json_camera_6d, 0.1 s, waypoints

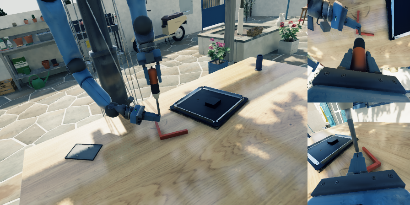R 19 73 906, 98 17 -12, -19 51 -84, 2. L 2 -91 802, 20 96 20, 98 -21 1, 39. Base. Camera 1342, -16 -86 -49
{"right": {"position": [0.019, 0.073, 0.906], "rotation": [0.082, -0.847, -0.526, -0.185, 0.505, -0.843], "gripper": 0.002}, "left": {"position": [0.002, -0.091, 0.802], "rotation": [-0.056, -0.195, 0.979, 0.978, -0.209, 0.014], "gripper": 0.039}, "base": [0.000, 0.000, 0.000]}

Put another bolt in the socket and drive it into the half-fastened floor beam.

{"right": {"position": [0.021, 0.071, 0.905], "rotation": [0.049, -0.852, -0.521, -0.186, 0.504, -0.843], "gripper": 0.004}, "left": {"position": [0.002, -0.087, 0.804], "rotation": [-0.055, -0.194, 0.979, 0.977, -0.211, 0.014], "gripper": 0.029}, "base": [0.000, 0.000, 0.000]}
